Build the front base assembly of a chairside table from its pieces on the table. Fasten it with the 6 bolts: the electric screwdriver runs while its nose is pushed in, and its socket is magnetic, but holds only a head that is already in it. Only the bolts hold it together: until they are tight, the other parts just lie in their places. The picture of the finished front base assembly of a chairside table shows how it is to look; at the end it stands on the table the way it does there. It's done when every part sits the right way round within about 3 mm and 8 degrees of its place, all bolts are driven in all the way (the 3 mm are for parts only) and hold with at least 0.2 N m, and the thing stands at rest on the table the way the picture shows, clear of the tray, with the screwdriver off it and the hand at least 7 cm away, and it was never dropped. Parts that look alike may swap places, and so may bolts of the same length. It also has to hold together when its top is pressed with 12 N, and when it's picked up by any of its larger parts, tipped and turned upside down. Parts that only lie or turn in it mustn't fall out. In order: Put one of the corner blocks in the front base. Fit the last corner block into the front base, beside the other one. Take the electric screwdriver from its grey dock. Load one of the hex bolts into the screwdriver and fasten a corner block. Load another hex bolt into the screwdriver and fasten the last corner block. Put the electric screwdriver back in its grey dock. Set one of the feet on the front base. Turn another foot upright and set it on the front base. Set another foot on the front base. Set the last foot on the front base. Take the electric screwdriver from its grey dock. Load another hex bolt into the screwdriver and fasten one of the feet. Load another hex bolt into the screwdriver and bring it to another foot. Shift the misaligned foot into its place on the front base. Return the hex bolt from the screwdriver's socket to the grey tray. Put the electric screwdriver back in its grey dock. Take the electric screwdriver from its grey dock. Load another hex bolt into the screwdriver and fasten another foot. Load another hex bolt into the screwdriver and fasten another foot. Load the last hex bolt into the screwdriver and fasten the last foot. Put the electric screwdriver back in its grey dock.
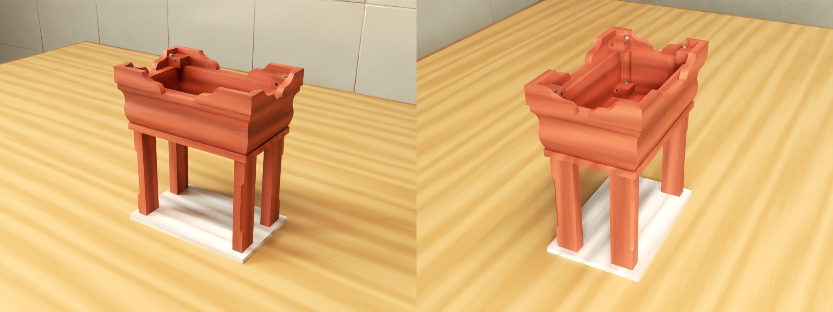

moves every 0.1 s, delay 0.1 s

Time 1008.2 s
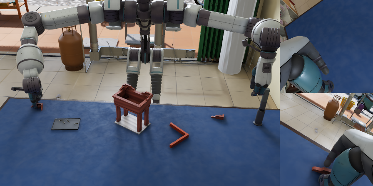C533 R341754609486599505497495600010t521536653i523580655m509555593e337652675 L629679530501592540506460592008t522462653i523422655m509445593e663646637

hold
Rt500501500i500499500
Rt500504500i500495500
hold
Rt500504500i501495500
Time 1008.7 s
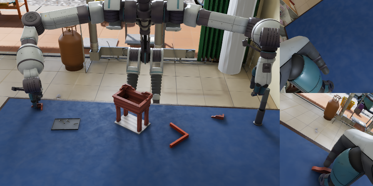C533 R341754608486599505497495600006t522539653i524576655m509555593e337652675 L629679530501592540506460592008t522462653i523422655m509445593e663646637

Rt500504500i501495500
Ri501495500
Rt500504500i501495500
Rt499504500i500495500
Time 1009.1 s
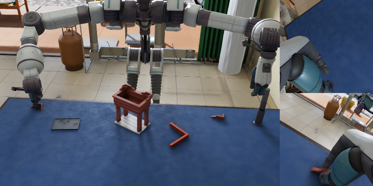C533 R341754608486599505497495600000t522543653i525571655m509555593e337652675 L629679530501592540506460592008t522462653i523422655m509445593e663646637

Ri500495500
Rt500502499i500496498m500500499
Rt501506498i501492497m500500496
Rt502511496i502489495
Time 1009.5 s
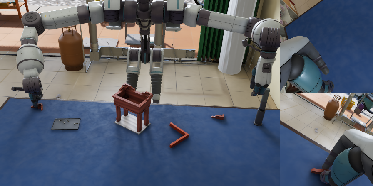C533 R341754608486599505497495600000t521544653i525568655m509555592e337652675 L629679530501592540506460592008t522462653i523422655m509445593e663646637

Rm500500496
Rt502512496i502489496m500500496
R500499500m500500496
R500493500t501511497m500500496
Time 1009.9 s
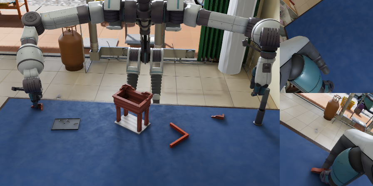C533 R341754608486599505497495600000t521545652i525568655m509555586e337652675 L629679530501592540506460592008t522462653i523422655m509445593e663646637

R500486500m500500496
R500481500m500500496
R500482500m500500496
R500488500m500500497
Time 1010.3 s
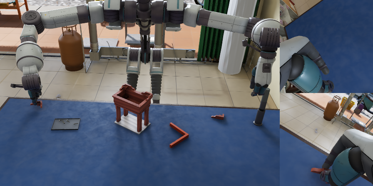C533 R341747608486599504497495600000t521545653i525568655m509555581e336651677 L629679530501592540506460592008t522462653i523422655m509445593e663646637

Rm500501497
hold
Rt502510497
hold
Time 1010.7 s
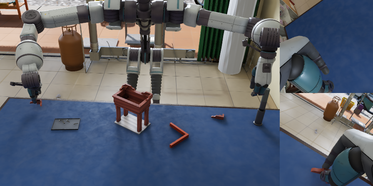C533 R341746608486599505497495600000t521545653i525568655m509556578e336651677 L629679530501592540506460592008t522462653i523422655m509445593e663646637

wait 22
Rt502511497
hold
hold
hold
hold
hold
hold
hold
hold
hold
hold
hold
hold
hold
hold
hold
hold
hold
hold
R501497499500501501500e500496499
R506487498499502502500
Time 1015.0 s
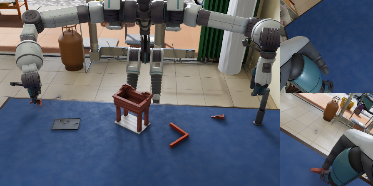C533 R341746608486599505497495600000t521545653i525569655m509556578e336650677 L629679530501592540506460592008t522462653i523422655m509445593e663646637

R514478496497505505500
R529476493493512511500
R541478489489518517500
R546482486487521519500
